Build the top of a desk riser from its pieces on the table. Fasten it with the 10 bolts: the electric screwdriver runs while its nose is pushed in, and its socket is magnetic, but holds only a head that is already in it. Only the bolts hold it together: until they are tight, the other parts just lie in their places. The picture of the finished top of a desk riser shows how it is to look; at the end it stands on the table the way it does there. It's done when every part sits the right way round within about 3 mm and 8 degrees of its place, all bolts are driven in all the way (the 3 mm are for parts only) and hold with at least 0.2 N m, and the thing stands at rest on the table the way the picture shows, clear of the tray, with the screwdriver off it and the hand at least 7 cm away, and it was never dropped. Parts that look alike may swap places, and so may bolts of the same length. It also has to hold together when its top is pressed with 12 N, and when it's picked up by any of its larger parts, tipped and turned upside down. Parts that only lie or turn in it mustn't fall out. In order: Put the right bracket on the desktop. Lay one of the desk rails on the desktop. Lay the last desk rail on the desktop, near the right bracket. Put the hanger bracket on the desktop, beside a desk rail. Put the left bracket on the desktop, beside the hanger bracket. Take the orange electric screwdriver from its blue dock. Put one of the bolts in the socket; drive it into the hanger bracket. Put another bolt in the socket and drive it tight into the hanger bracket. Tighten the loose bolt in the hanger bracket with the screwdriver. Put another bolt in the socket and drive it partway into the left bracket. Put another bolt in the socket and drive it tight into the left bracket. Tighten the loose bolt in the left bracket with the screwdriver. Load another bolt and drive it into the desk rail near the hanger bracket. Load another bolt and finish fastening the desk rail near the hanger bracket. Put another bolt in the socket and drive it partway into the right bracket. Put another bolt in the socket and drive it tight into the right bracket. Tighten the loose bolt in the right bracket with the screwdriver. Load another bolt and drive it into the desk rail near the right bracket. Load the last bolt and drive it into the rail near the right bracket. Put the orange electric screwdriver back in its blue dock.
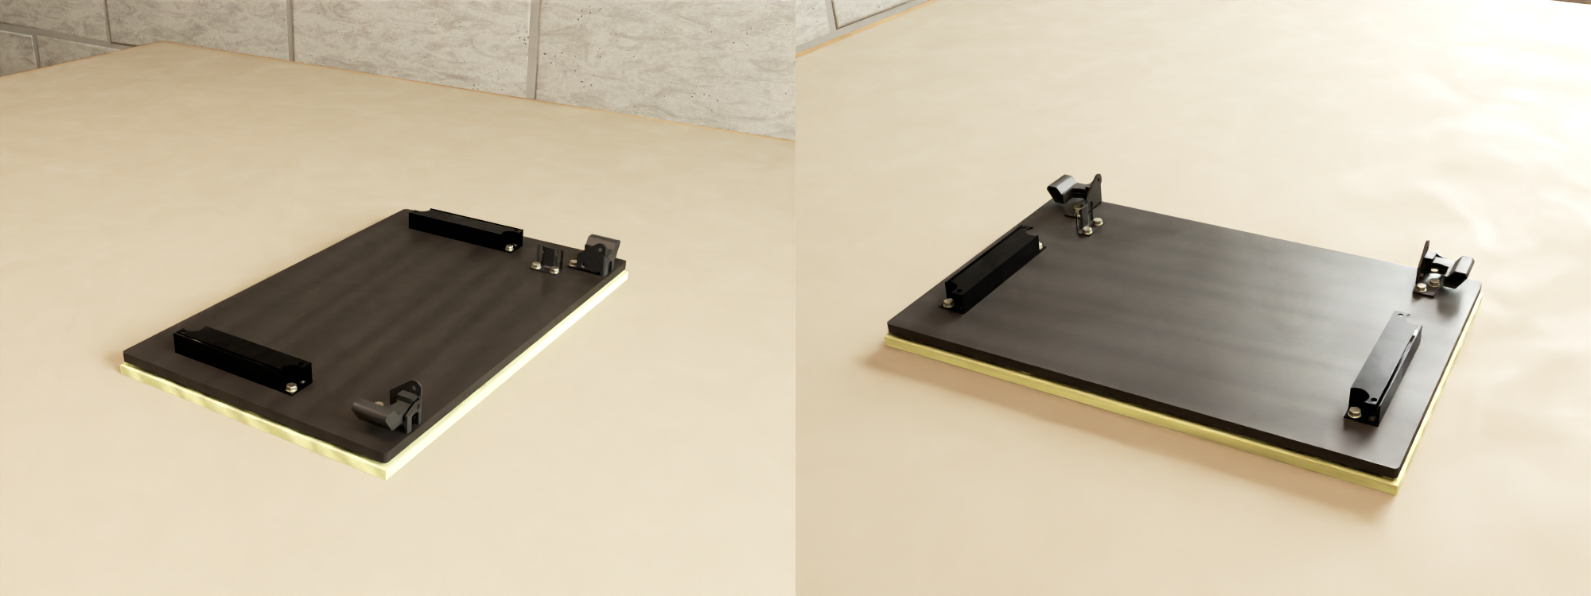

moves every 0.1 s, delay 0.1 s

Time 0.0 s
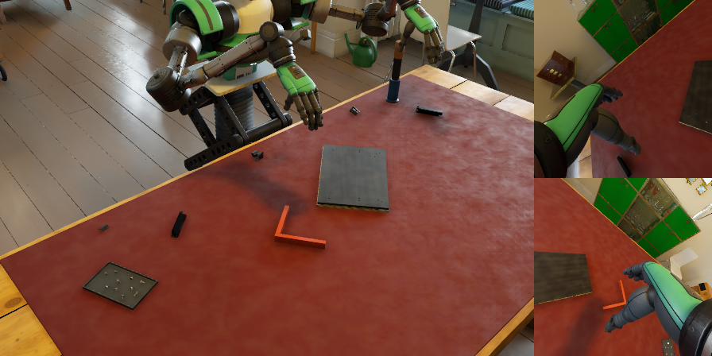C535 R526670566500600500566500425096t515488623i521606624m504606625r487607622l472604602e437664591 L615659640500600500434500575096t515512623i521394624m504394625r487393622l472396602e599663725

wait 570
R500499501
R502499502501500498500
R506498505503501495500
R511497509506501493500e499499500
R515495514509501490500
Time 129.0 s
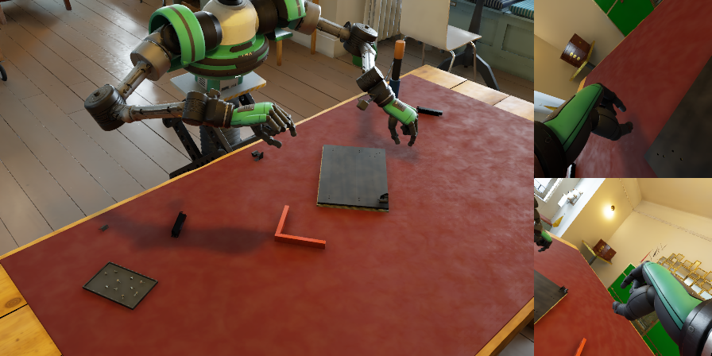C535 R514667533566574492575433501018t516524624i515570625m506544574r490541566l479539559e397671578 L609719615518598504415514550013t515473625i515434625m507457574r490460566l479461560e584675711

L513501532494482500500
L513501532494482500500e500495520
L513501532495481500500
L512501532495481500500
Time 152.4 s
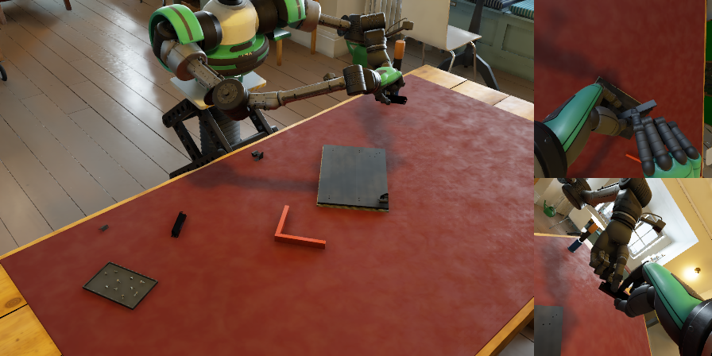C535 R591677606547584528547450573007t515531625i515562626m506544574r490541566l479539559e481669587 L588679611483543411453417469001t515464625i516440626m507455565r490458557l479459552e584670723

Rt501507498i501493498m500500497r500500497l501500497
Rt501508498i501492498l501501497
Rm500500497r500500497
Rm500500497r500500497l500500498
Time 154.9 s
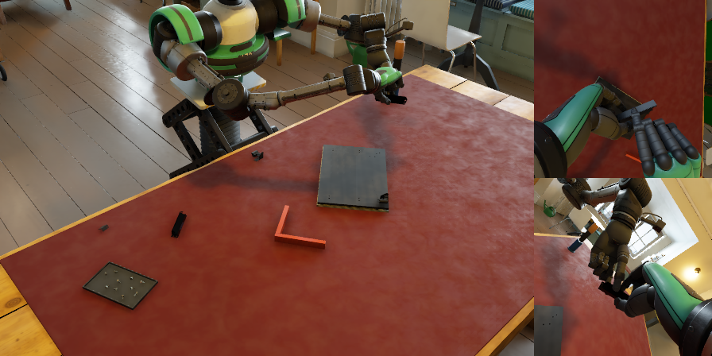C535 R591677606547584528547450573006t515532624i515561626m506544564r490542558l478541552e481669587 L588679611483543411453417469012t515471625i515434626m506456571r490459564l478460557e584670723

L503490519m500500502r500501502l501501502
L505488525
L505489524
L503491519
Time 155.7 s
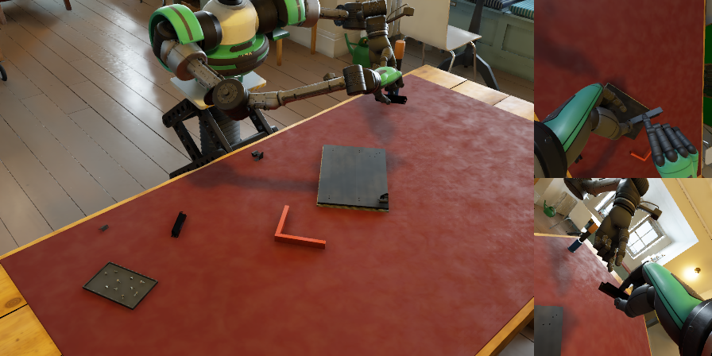C535 R591677606547584528547450573006t515532624i515561626m506544564r490542558l478541552e481669587 L591673624483543411453417469011t515471625i515434626m506456574r490460566l479461560e583663736

hold
Rt501507498
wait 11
R498501502499499501500 L502499500501502498500
R493506506496496503500 L506496500503505495500
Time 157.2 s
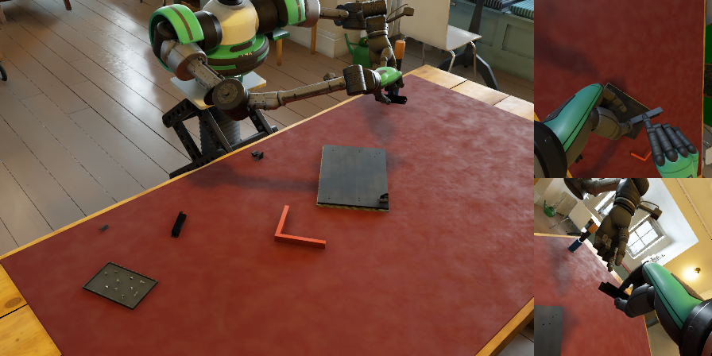C535 R591677606547584528547450573006t515532624i515561626m506544564r490542558l478541552e481669587 L591673624483543411453417469011t515471625i515434626m506456574r490460566l479461560e583663736

R488511511494492506500e500494497 L510494500505508492500
R483515514492489509500 L512493499506511489500
R480518516491487510500 L514492499507512487500
R479523518490486510500 L514491500508513487500
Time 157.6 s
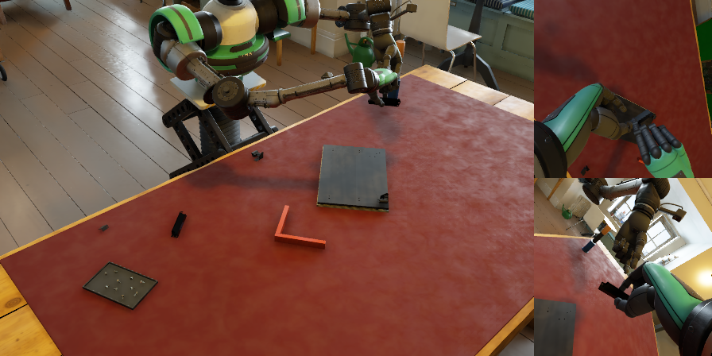C535 R586681610538589525542459581006t515532624i515561626m506544564r490542558l478541552e481668586 L594671624479550416441425470011t515471625i515434626m506456574r490460566l479461560e584663733

R480529518490487510500 L514492500508513487500
R480536518490487511500 L514492500507512487500
R480542517490488511500 L514492500507512487500
R481545517490489510500t501507499 L513492500508512487500
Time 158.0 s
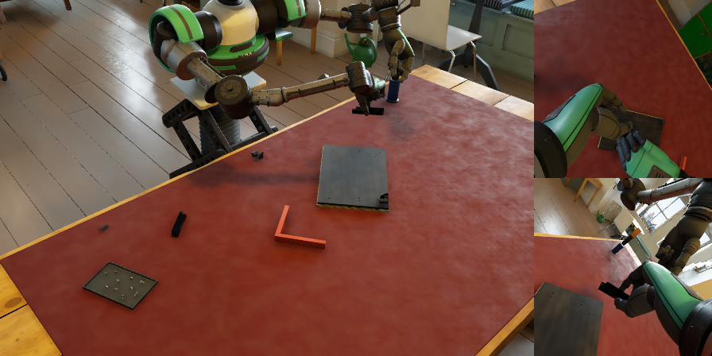C535 R577693617520597517530478593006t515532624i515561626m506544564r490542558l478541552e482668587 L600668624475563427424441475011t515471625i515434626m506456574r490460566l479461560e586663728

R482546516491490509500e502508506 L513492499508512487500
R484545514492491508500 L513492499507513487500
R487541511494493507500t501507498 L513492499507513487500
R491536507496495504500 L513492500507512487500
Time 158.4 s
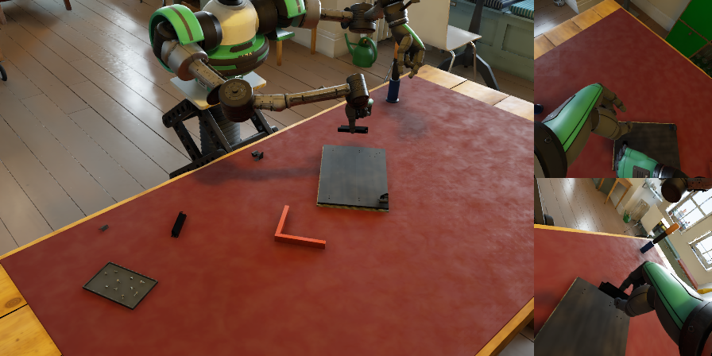C535 R569713623505600506518493598006t515532625i515561626m506544564r490542558l478541552e483672590 L606666625475576440410458485011t515471625i515434626m506456574r490460566l479461560e587661724

R496529504498497502500 L513492499507512486500
R498523501 L513492499508513486500
R499515500 L512492499507512488500
R500508499 L510494500506510490500
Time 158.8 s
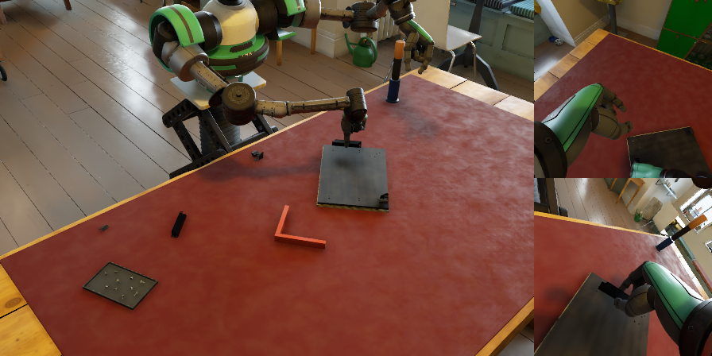C535 R566726625501600502513498599006t515532624i515561626m506544564r490542558l478541552e484676593 L612663625481586453403478499011t515471625i515434626m506456574r490460566l479461560e588659721

L507496500504507492500
R500499501
L501499500
Ri501492497 L500499500500500500500
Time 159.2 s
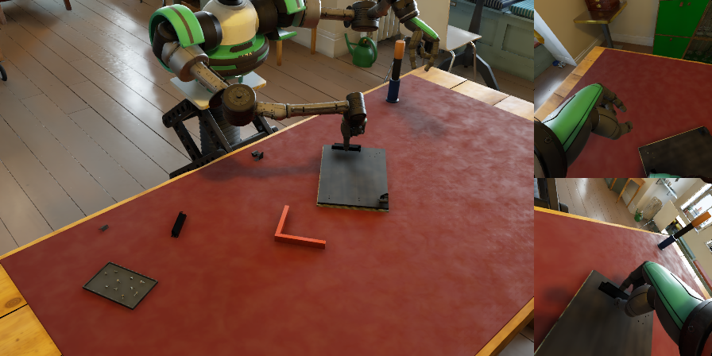C535 R566728624501600502513498599006t515532624i515561626m506544564r490542558l478541552e484677594 L615661625486591460401488508011t515471625i515434626m506456574r490460566l479461560e588658720

hold
hold
Ri501493498
hold
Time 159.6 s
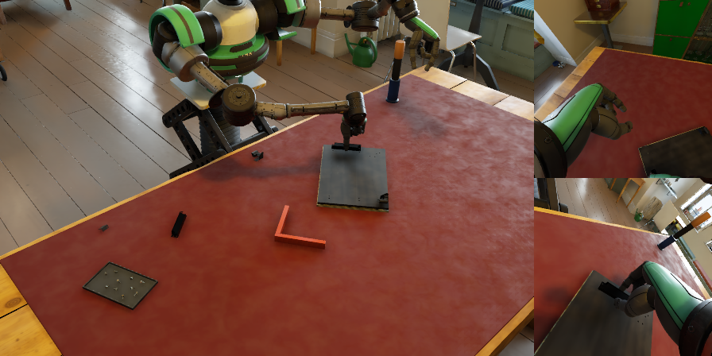C535 R566728624501600502514498599006t515531624i516560625m506544564r490542558l478541552e484677594 L615661625486591461401488508011t515471625i515434626m506456574r490460566l479461560e588658720

hold
hold
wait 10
Rt501506498i501493498
R500502501499500500500t501505499i501494499m500500501
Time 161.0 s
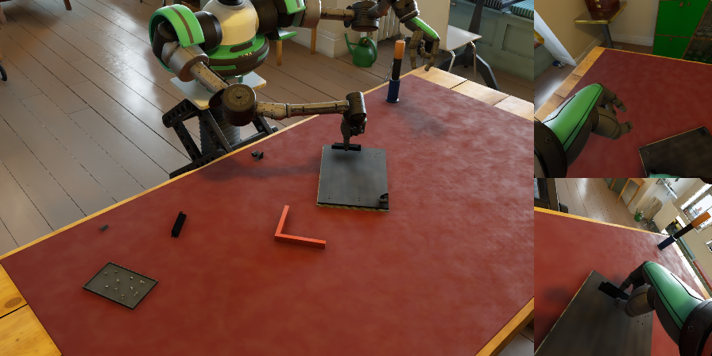C535 R566728624501600502514498599006t515531624i516560625m506544564r490542558l478541552e484677594 L615661625486591460401488508011t515471625i515434626m506456574r490460566l479461560e588658720

R500505501497499500500i501495499r500500501l500499501e502495499
R500505501t500504499m500500502
R500503500i500496498m500500502r500499502l501499502e501494498
R500502500m500500503r500499502
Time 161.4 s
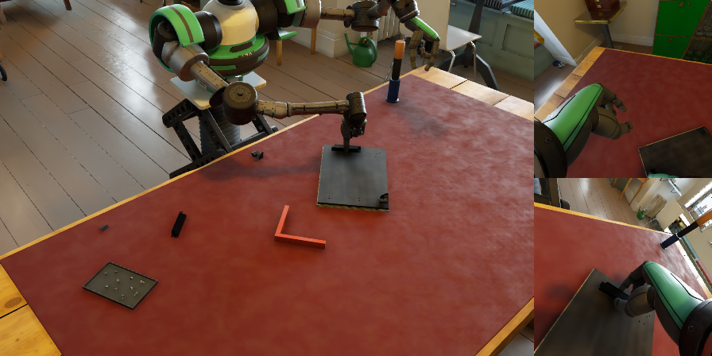C535 R566729625501600499513500599006t515531624i516560626m506544566r490542558l478540553e484676594 L615661625486591460401488508011t515471625i515434626m506456574r490460566l479461560e588658720

Rt500504499i500497499
Rm500500502r500500501l500500501
Rr500500501l500500501
hold
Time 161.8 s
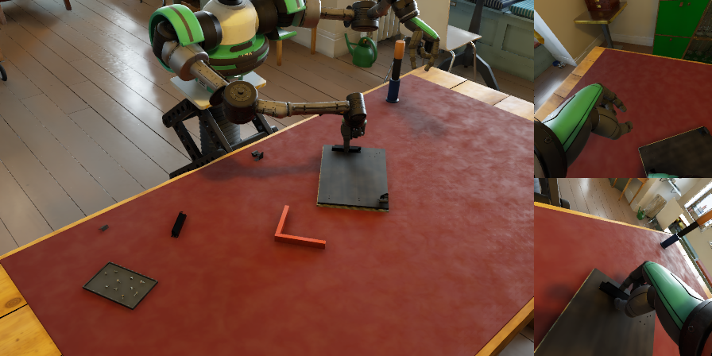C535 R566730625501600499513500599006t515531624i515561625m506544568r490541560l479540555e485675593 L615661625486591460401488508011t515471625i515434626m506456574r490460566l479461560e588658720

Rt501503500m500500501r500500501l500500501
hold
hold
hold
Rt500503499
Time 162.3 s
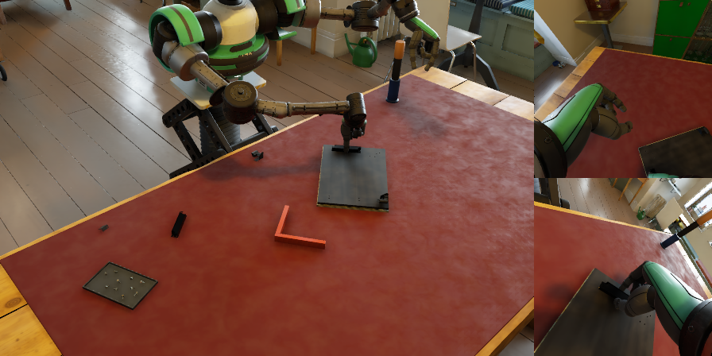C535 R566730625501600499513500599006t515531625i515561625m506544569r490541562l479540556e485675593 L615661625486591460401488508011t515471625i515434626m506456574r490460566l479461560e588658720

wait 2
Rt500502500i500498500
Rt500501500i500499500
Rt500499500i500501500
Rt500497500i500503500
Rt500495500i499505500m500500501r500500501l500500501
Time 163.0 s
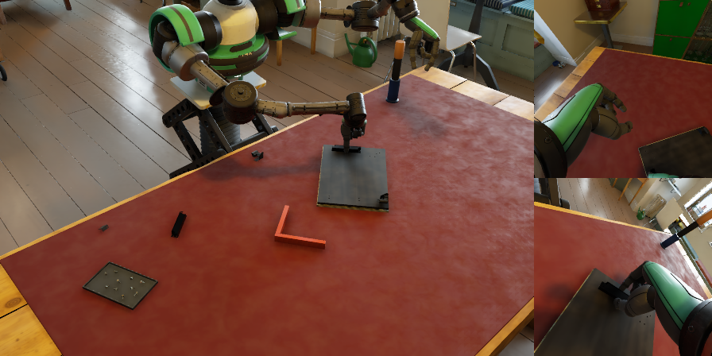C535 R566730625501600500513500599007t515531625i516562626m507544570r490541562l478540556e485675593 L615661625486591460401488508011t515471625i516434626m506456574r490460567l479461560e588658720

Rt500495500i499506500m500499503r500499503l500499502
Rr500499503l500499503
Ri500502500m500500503r500499503
hold
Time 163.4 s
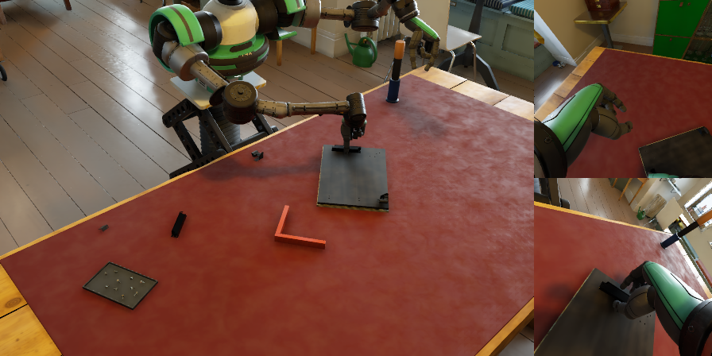C535 R566730624501600500513500599015t515525625i515568626m507543573r490540565l478539559e485675593 L615661625486591460401488508011t515471625i515435626m506456574r490460567l479461560e588658720

hold
R500497501
R500492501
R500485500
R500477500
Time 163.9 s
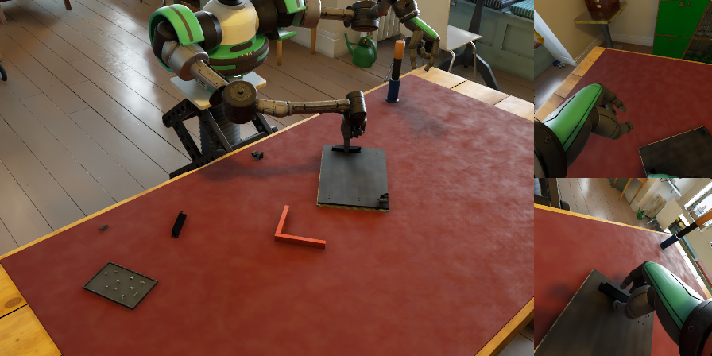C535 R566728625501600499513500599015t515525625i515568626m507544574r490540566l478539559e485675593 L615661625486591460401488508011t515471625i515435626m506456574r490460567l479461560e588658720

R500475501
R499479500
R500486500
R500493500
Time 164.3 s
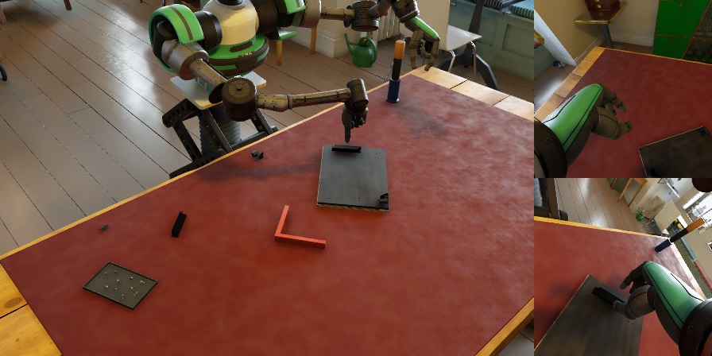C535 R566719625501600499513500599015t515525625i515568626m507544574r490540566l478539559e484672591 L615661625486591460401488508011t515471625i515435626m506456574r490460567l479461560e588658720

hold
hold
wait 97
Re500512506
Re500522512
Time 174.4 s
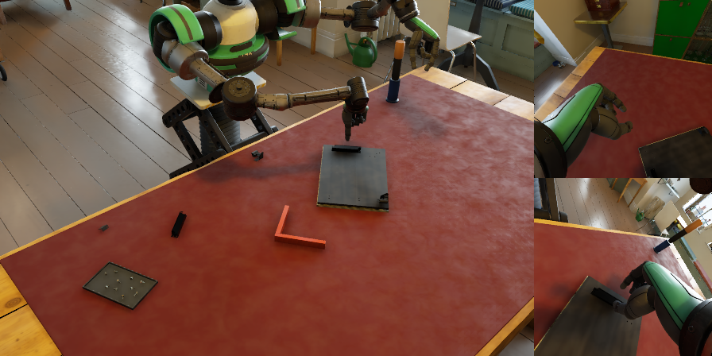C535 R566718625501600499513500599015t515525625i515568626m507544574r490540566l478539559e485671591 L615661625486591460401488508011t515471625i515435626m506456574r490460567l479461560e588658720

Re501525517
Re502522519
Re503520521
Re504519522
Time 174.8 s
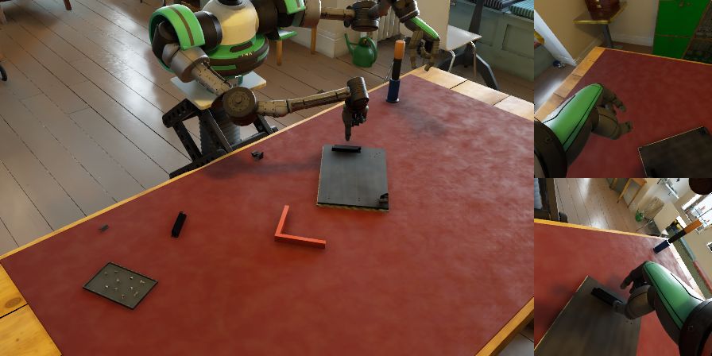C535 R566718625501600500513500599015t515525625i515568626m507544574r490540566l478539559e485680597 L615661625486591460401488508011t515471625i515435626m506456574r490460567l479461560e588658720

Re505517523
Re505514524 Le500497503
Re505510523
hold
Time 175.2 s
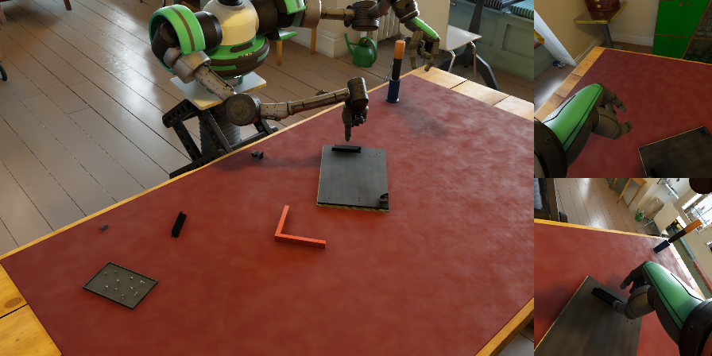C535 R567718625501600500513500599015t515525625i515568626m507544574r490540566l478539559e487687607 L615661625486591460401488508011t515471625i515435626m506456574r490460567l479461560e588657720

hold
hold
hold
hold
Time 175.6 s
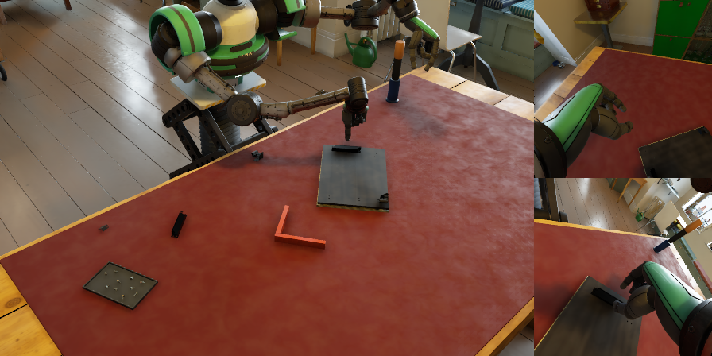C535 R566718625501600500513500599015t515525625i515568626m507544574r490540566l478539559e487689610 L615661625486591460401488508011t515471625i515435626m506456574r490460567l479461560e588657720

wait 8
R498500499500501500500t500499500i500502500
R492500495499503499500
R485501490498505499500i500501500e481513485
R474501482496509498500e466516471
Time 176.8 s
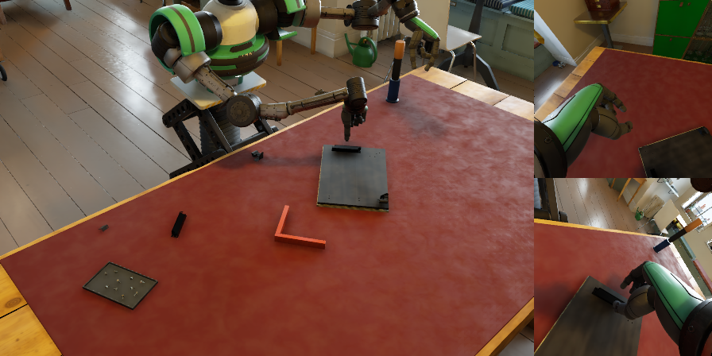C535 R565718624502600499515501599017t515525625i515569626m507544574r490540566l478539559e486690609 L615661625486591460401488508011t515471625i515435626m506456574r490460567l479461560e588657721

R464501476496512497500e453516461
R458501473496514496500e444512458
R456502472495515496500e441509463
R457501471495516496500
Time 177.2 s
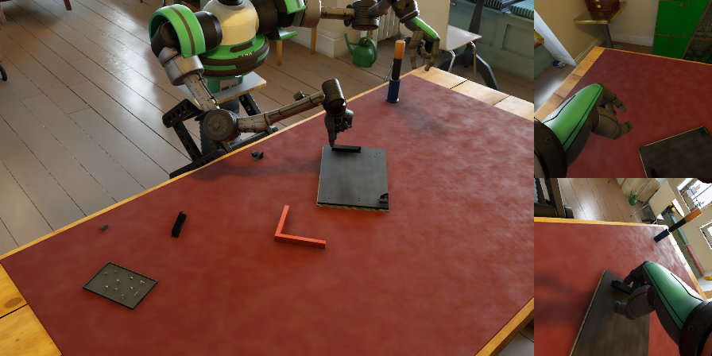C535 R552718615505600492530506595017t515525625i515569626m507544574r490540566l478539559e468696595 L615661625486591460401488508011t515471625i515435626m506456574r490460567l479461560e588657721

R457502471495516496500
R457502471495516496500
R457502471495515496500
R457502471495515497500
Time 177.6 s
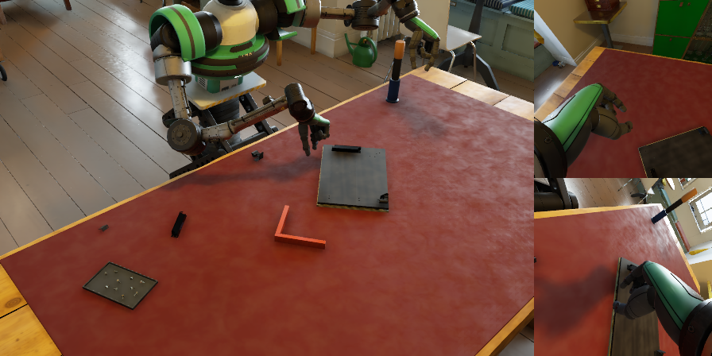C535 R534719602509598483552510585017t515525625i515569626m507544574r490540566l478539559e444700587 L615661625486591460401488508011t515471625i515435626m506456574r490460567l479461560e588657721

R457502471494515497500
R457502472494515496500
R457502472494515496500
R457502471495516496500
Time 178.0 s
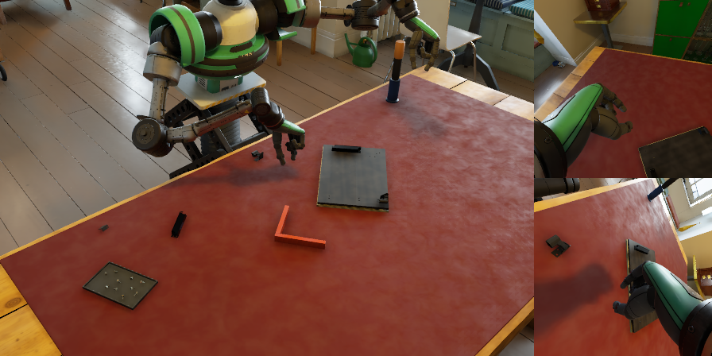C535 R516720590510596473570512571017t515524625i515569626m507544574r490540566l478539559e420699587 L615661625486591460401488508011t515471625i515435626m506456574r490460567l479461560e588657721

R457502470495516496500
R457503470494515497500e445474514
R457503470494515497500
R458502471494516496500e453473523
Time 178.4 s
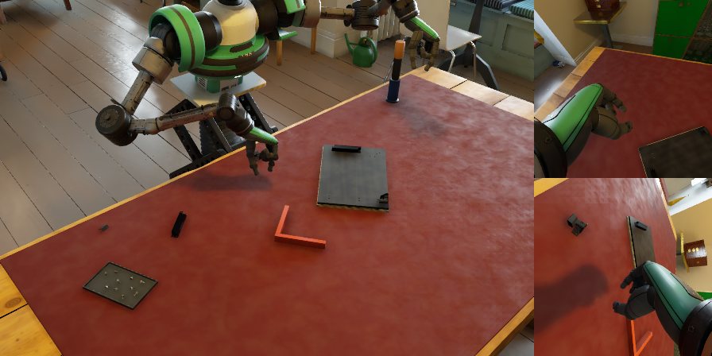C535 R498721577509593464584512552017t515524625i515569626m507544574r490540566l478539559e395690591 L615661625486591460401488508011t515471625i515435626m506456574r490460567l479461560e588657721

R458502473494515496500e461485532
R458502473495515496500
R456502471495516497500
R456502470494516497500
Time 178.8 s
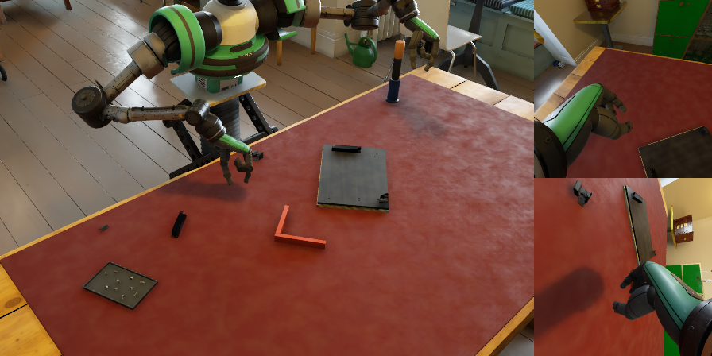C535 R481721565506589455594509532017t515524625i515569626m507544574r490540566l478539559e378683604 L615661625486591460401488508011t515471625i515435626m506456574r490460567l479461560e588657721

R456503470494516497500
R456504470494517497500
R457504471495516497500
R459503472495515497500
